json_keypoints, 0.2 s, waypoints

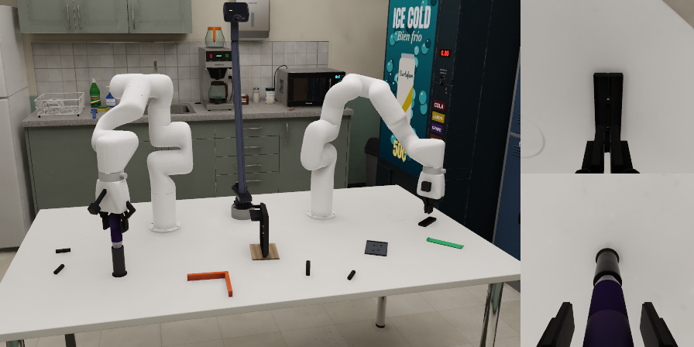R 433 -494 177, 0 0 -100, -56 -83 0, 60. L 238 730 69, 0 0 -100, 82 57 0, 5. Camera 1999 -380 785, -94 21 -28, 22 98 0
{"right": {"points": [432.9, -493.6, 297.2, 455.1, -460.6, 177.1, 410.3, -527.0, 177.3]}, "left": {"points": [238.2, 729.8, 188.6, 248.5, 737.2, 68.6, 227.8, 722.9, 68.6]}}

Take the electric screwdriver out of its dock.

{"right": {"points": [432.6, -495.0, 298.9, 443.6, -478.0, 178.9, 421.6, -511.4, 178.8]}, "left": {"points": [237.7, 730.5, 189.6, 249.3, 738.3, 69.6, 226.4, 723.0, 69.6]}}
